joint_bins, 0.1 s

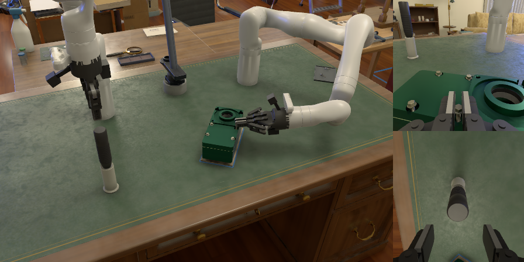R joints -15 16 -7 89 2 75 97, 475 -401 301, 0 0 -100, -100 0 0, 54. L joints -29 84 -52 83 -21 67 127, 462 68 108, -42 -90 -13, -91 42 0, 7. Camera 1319 -482 829, -73 32 -60, 40 91 0

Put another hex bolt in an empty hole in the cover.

128 128 128 128 128 128 128 162 128 129 128 128 128 128 128 0
